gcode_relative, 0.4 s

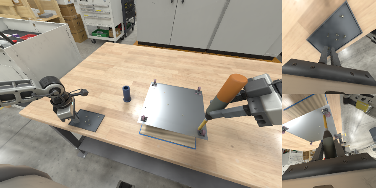R 363 -128 247, 9 67 -73, -99 13 0, 34. L 320 400 29, 0 0 -100, -80 -60 0, 11. Base. Head 16 46. Camera 118 22 507, 67 19 -72, 27 -96 0

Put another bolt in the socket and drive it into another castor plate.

T1 G91 G1 X-0.3 Y0.2 Z-3.5 A0.0 B0.0 C0.0 S0.0
